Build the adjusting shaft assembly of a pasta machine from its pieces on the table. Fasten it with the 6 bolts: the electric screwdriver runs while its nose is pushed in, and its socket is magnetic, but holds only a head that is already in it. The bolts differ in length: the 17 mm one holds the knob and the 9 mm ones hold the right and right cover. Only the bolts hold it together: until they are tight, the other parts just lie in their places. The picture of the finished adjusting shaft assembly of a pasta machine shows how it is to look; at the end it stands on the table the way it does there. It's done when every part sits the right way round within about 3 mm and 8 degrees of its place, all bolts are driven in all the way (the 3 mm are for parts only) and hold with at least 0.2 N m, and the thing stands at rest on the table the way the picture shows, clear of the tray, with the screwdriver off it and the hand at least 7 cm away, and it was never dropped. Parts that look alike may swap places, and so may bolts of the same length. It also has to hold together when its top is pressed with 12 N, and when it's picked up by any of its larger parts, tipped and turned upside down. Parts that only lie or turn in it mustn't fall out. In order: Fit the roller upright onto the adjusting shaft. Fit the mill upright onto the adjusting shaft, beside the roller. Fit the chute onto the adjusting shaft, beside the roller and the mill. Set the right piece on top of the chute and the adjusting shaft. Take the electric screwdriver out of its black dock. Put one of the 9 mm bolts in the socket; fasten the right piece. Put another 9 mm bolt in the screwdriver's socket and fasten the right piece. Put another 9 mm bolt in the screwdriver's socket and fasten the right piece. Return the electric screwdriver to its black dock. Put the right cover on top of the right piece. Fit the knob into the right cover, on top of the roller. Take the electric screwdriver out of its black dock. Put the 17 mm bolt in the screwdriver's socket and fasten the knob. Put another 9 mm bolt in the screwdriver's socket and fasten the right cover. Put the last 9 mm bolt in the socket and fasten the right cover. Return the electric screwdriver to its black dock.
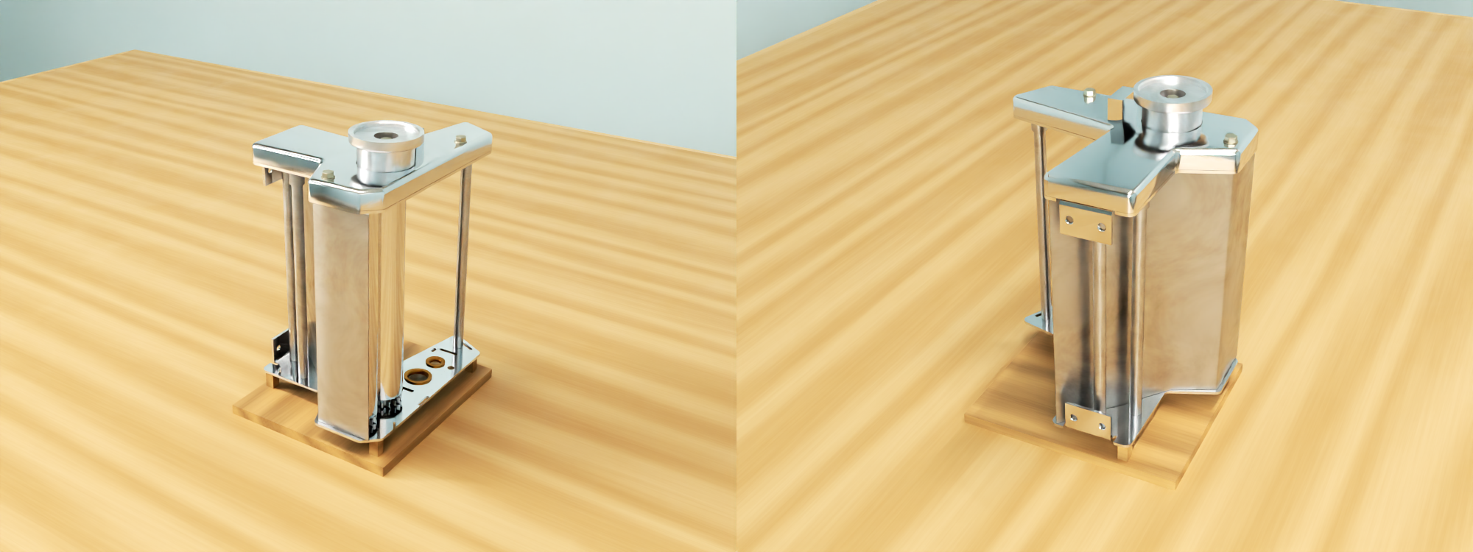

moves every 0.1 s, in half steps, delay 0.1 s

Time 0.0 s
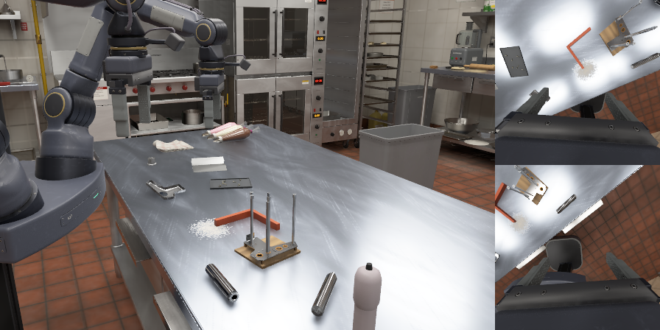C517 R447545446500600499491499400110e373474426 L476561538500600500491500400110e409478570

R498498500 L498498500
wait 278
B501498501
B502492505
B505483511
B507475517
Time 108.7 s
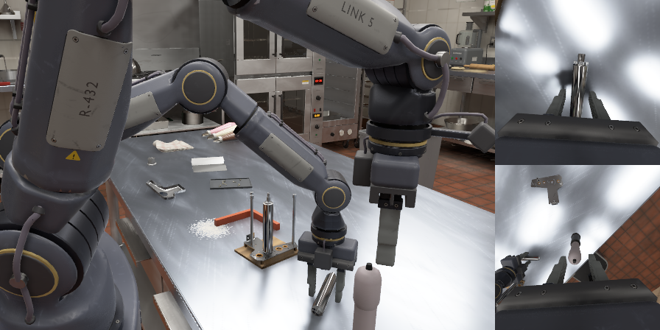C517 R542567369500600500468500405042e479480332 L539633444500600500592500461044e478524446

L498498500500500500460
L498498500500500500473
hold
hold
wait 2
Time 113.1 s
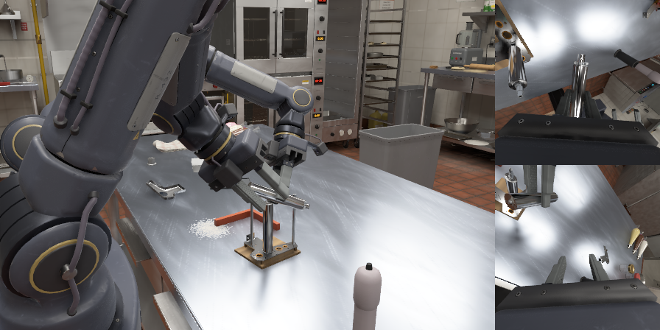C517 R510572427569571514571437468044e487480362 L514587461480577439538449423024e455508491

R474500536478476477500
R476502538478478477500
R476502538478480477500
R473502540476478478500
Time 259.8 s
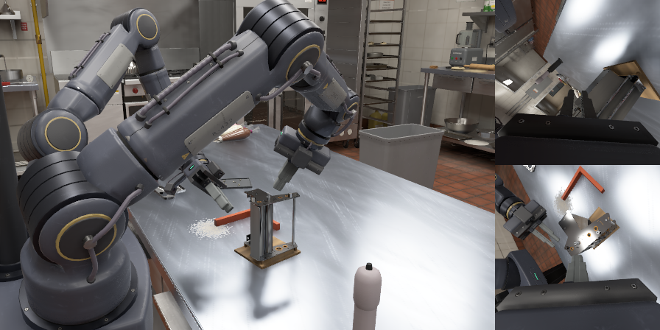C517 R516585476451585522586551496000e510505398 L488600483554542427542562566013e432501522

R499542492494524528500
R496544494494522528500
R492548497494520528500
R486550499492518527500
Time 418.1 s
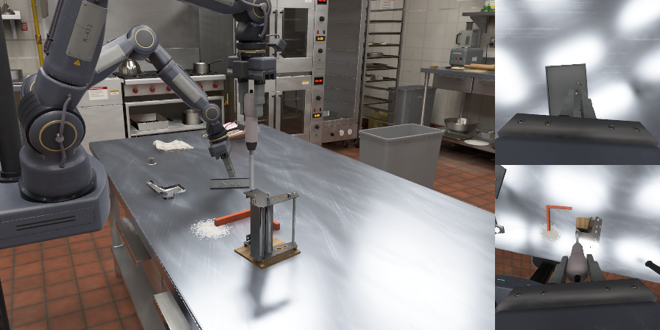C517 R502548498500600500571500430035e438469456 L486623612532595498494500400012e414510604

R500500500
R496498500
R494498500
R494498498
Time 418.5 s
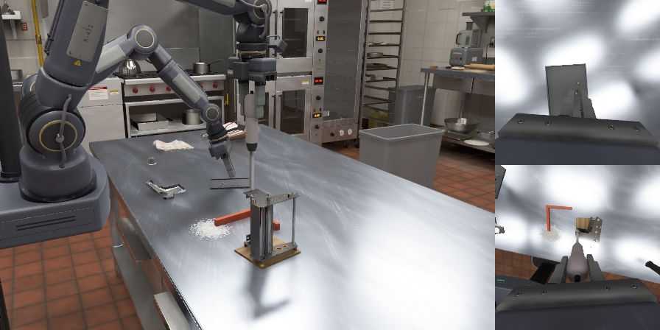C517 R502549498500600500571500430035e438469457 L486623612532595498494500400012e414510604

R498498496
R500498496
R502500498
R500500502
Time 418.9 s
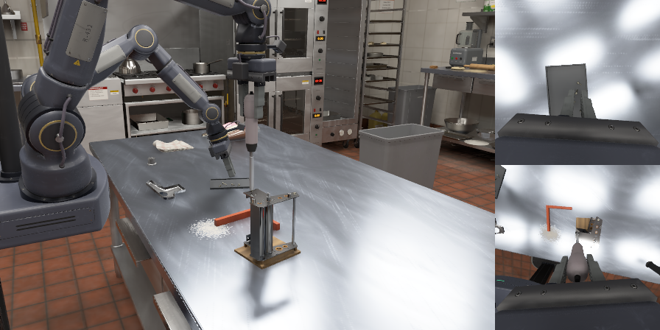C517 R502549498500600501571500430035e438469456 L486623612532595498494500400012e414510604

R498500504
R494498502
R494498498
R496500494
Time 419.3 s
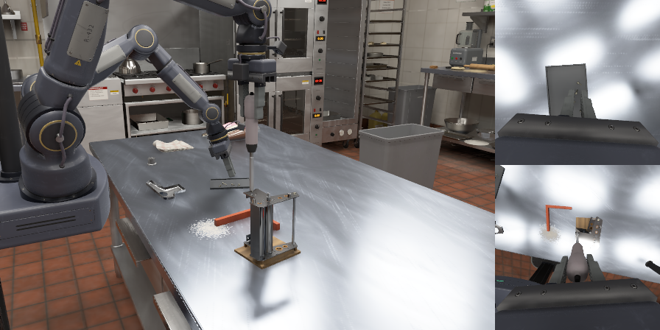C517 R502549499500600500571500430035e438469457 L486623612532595498494500400012e414510604

R500500494
R502500498
R502500502
R498500504
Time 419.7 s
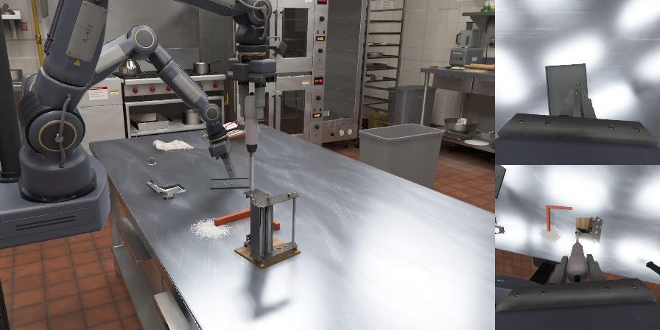C517 R502549498500600501571501430035e438469456 L486623612532595498494500400012e414510604

R494500504
R496500500
R498500496
hold
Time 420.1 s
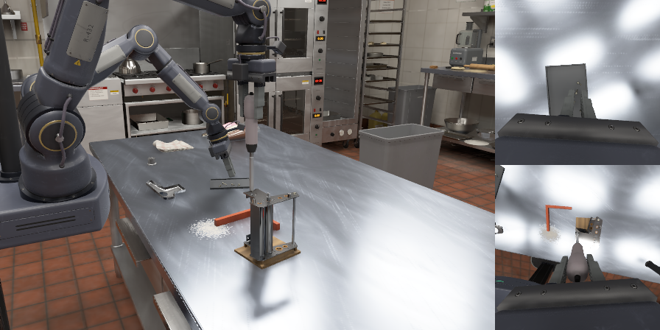C517 R502549498500600500571500430035e438469457 L486623612532595498494500400012e414510604

hold
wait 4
R498504500
R498506500
hold
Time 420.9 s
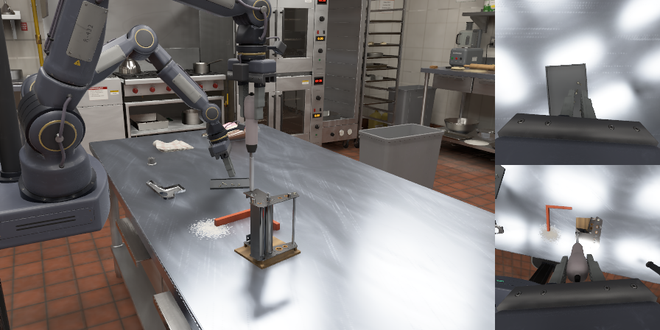C517 R502550498500600500571500430035e438469457 L486623612532595498494500400012e414510604

R498504498
R498506498
hold
hold
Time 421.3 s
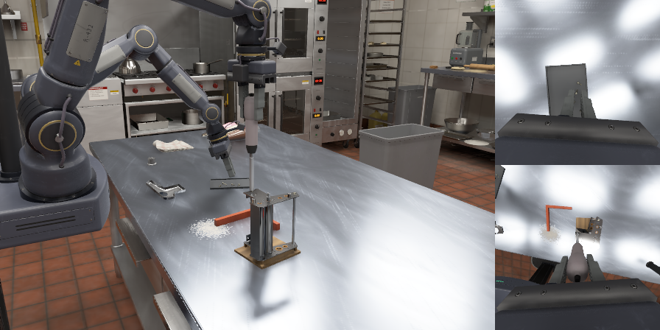C517 R502550498500600500571500430035e438469457 L486623612532595498494500400012e414510604

R498506500
hold
hold
R498506498
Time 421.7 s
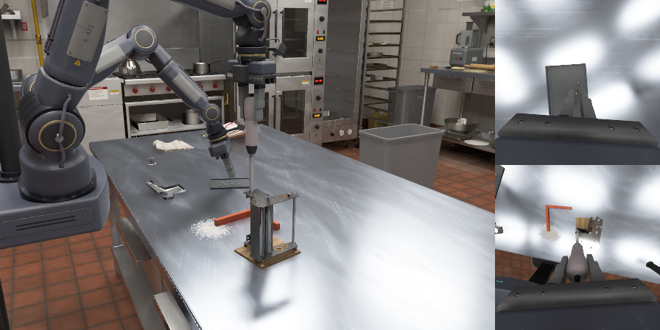C517 R502550498500600500571500430035e438469457 L486623612532595498494500400012e414510604

hold
R498506498
hold
hold
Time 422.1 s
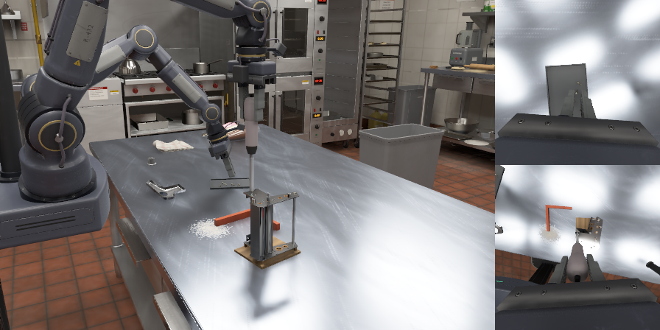C517 R502551498500600500571500430035e438469457 L486623612532595498494500400012e414510604

R498506498
R498508498
hold
hold
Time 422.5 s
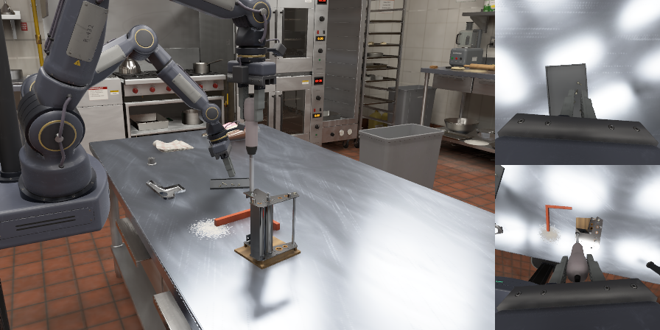C517 R502551498500600500571500430035e438469457 L486623612532595498494500400012e414510604

hold
hold
hold
R498506500
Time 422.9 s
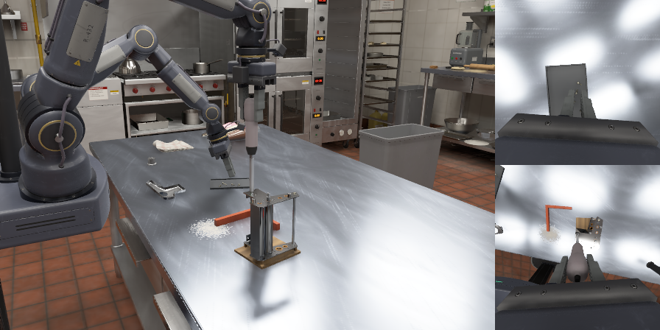C517 R502551498500600500571500430035e438469457 L486623612532595498494500400012e414510604

R498508500
hold
R498506498
hold
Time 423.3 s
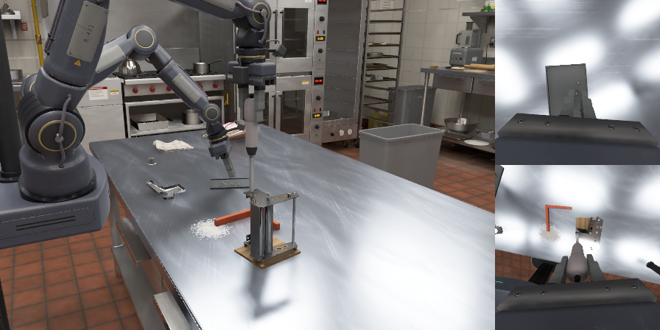C517 R502551498500600500571500430035e439469457 L486623612532595498494500400012e414510604

R498506498
hold
R498508498
hold
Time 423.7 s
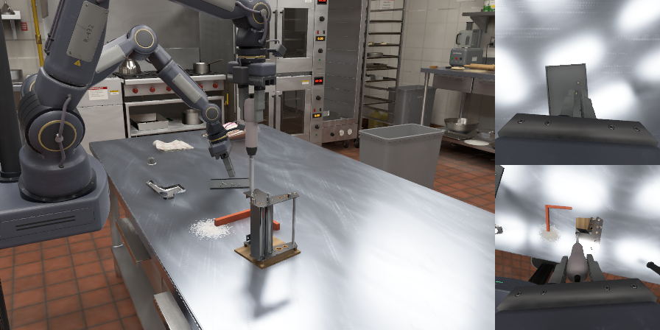C517 R502551498500600500571500430035e438469457 L486623612532595498494500400012e414510604

hold
hold
hold
hold
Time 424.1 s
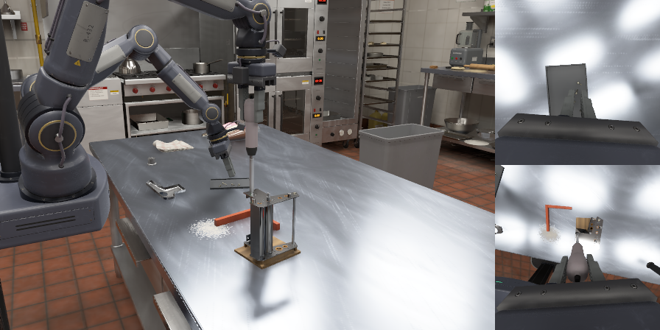C517 R502551498500600500571500430035e439469457 L486623612532595498494500400012e414510604

hold
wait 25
L502500500
R498502500 L512514499500498498500
R498494500 L520528499
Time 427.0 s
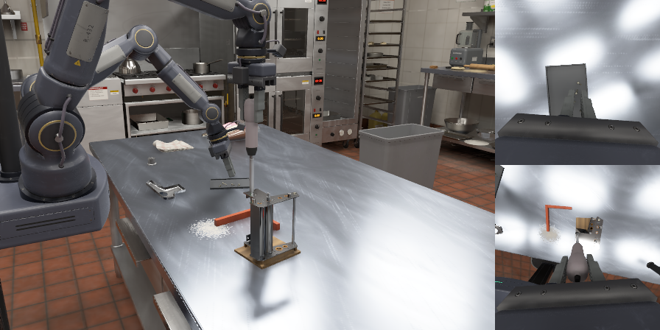C517 R502551498500600500571500430035e439469457 L486623612532595498494500400012e415510604

R498486500 L518538499500498500500
R498478498 L508536499500498500500
R498460498 L500522498
R496448498
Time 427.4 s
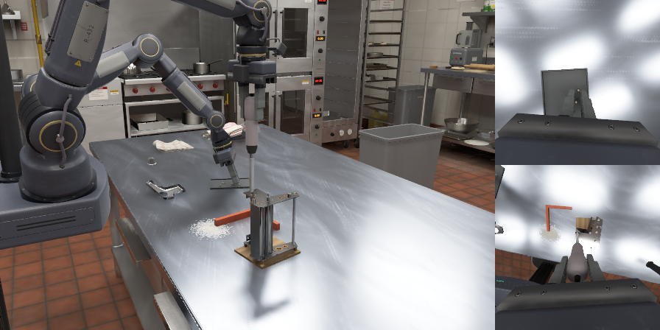C517 R502549498500600500571500430035e437469456 L489631612533595499496500400012e418517603

R496462500
L498500500
hold
hold
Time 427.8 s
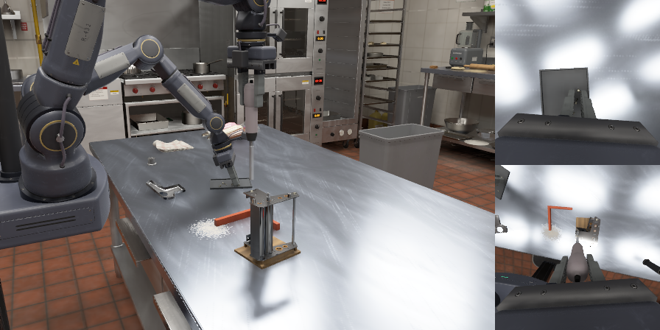C517 R502543498500600500571500430035e437468456 L489631612533594499496500400012e418518603

L498498498
hold
L498500498
L496502498500500500488
hold
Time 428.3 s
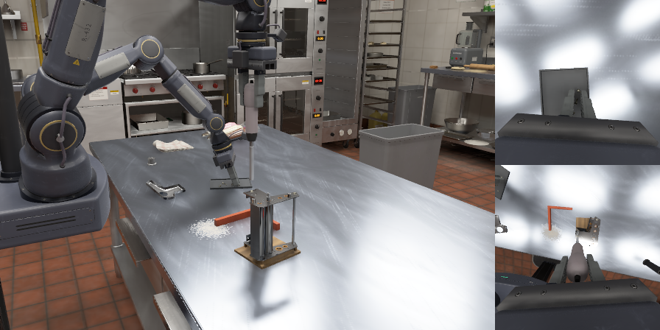C517 R502543498500600500571500430035e437468456 L489632612533594499496500400012e418517603

hold
hold
L498500500
hold
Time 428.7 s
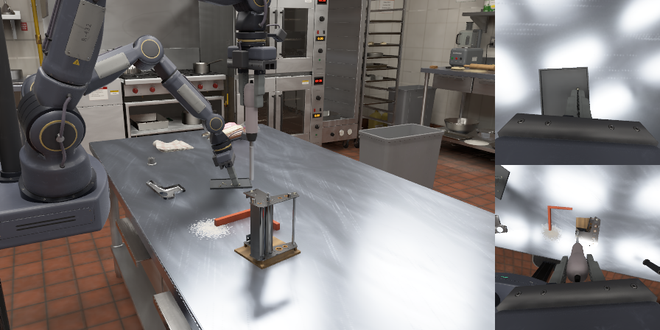C517 R502543498500600500571500430035e437468456 L489632612533594499496500400002e418517603

hold
hold
hold
hold
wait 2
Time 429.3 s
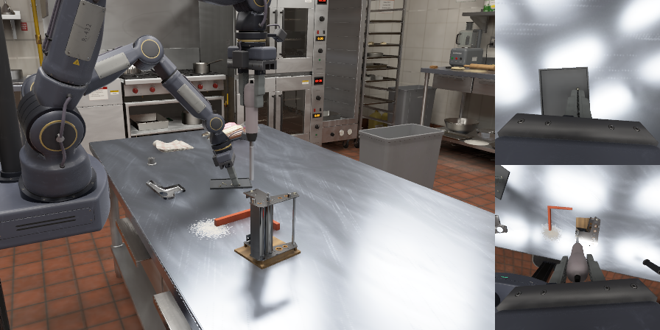C517 R502543498500600500571500430035e437468456 L489632612533594499496500400002e418517603

hold
hold
hold
hold
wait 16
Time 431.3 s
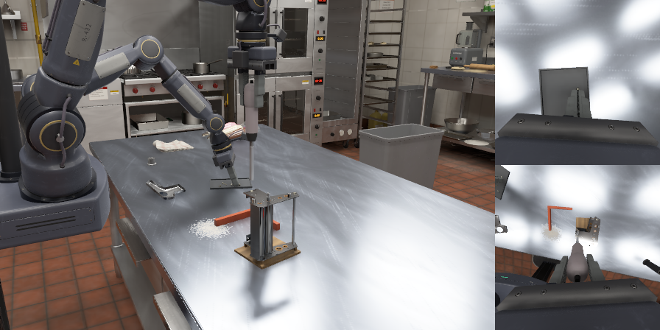C517 R502543498500600500571500430035e437468456 L489632612533594499496500400002e418517603

L498486496
L499466492496498502500
R498496498 L502456476490492503500
L503462458482484505500
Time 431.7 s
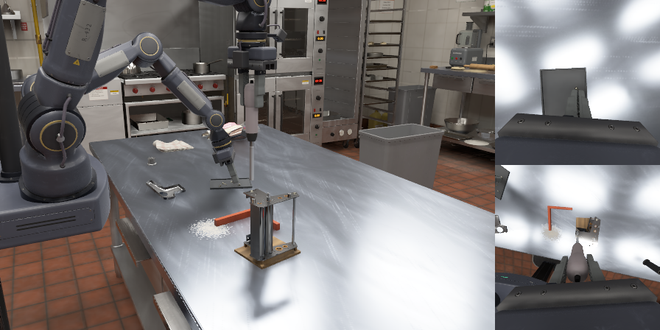C517 R502543498500600500571500430035e437468456 L489628611532595497497498400002e418515603

L502472442478480507500
L503474432475476510500
L501478432473476510500
L502480436473476512500
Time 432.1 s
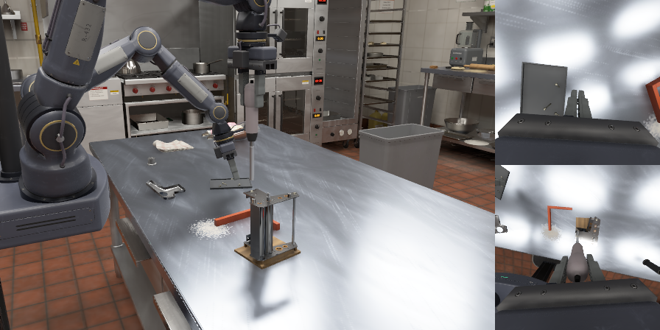C517 R502543498500600500571500430035e437468456 L490622599528595487513483402002e418511600

L502484440473476512500
L502486440473476514500
L500486442473476514500
L500484444473476516500
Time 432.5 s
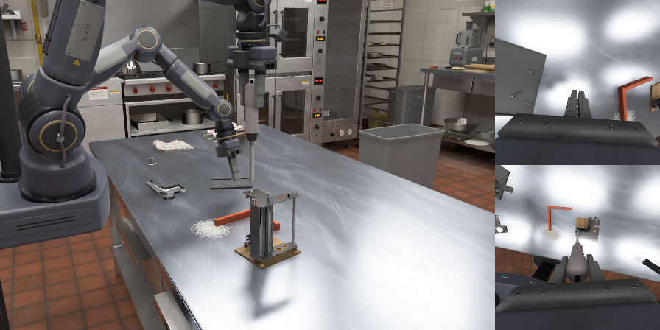C517 R502543498500600500571500430035e437468456 L490619587522594473532467411002e419511598

L500484446475476516500
L502486446475476518500
L500486448475476518500
L500484446475476520500
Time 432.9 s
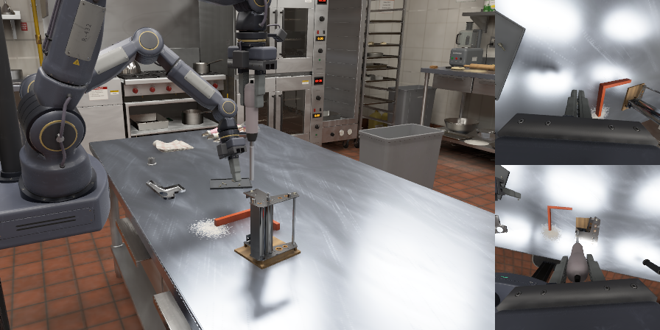C517 R502543498500600500571500430035e437468456 L491616576517590460551458425002e421512597

L500484448475478520500
L500484448477478520500
L499484450477478522500
L500482446477478522500
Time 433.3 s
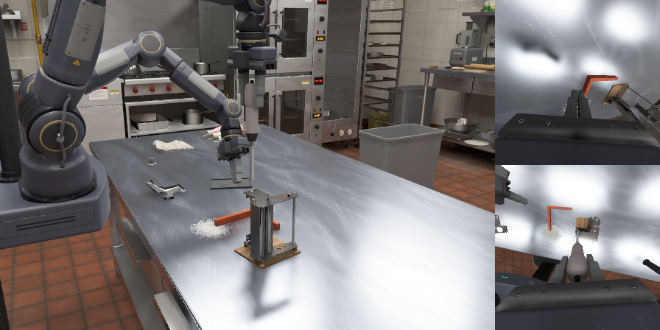C517 R502543498500600500571500430035e437468456 L491613563511584447570456444002e423514594

L500484446478480524500
L500484446478480524500
L500482448478480526500
L500482446478482526500
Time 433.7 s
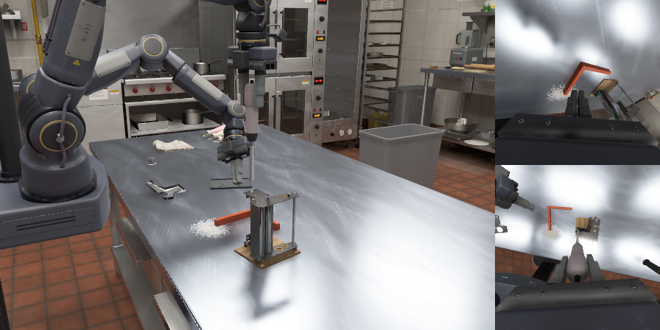C517 R502543498500600500571500430035e437468456 L492610554506577437583461460002e425517592

L502482446480482525500
L502482444480482525500
R489498521500498500500 L502480442480482527500
R477500550500494500500 L502480438480484529500
